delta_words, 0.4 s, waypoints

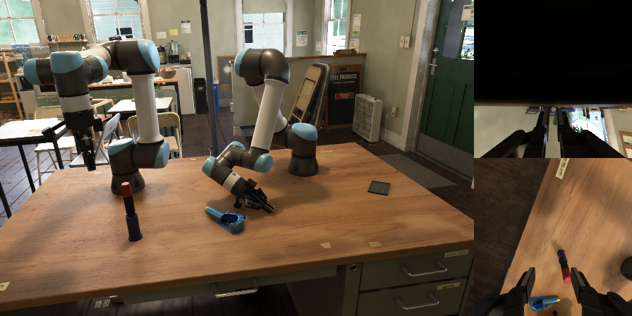R -441 329 866, 0 100 -1, -53 1 85, 54. L 89 637 1091, 79 50 -36, 41 1 91, 11. Camera 659, -2 37 93, 100 4 0

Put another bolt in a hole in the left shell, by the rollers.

R right 0 L down 2 tipaway 0 close 11
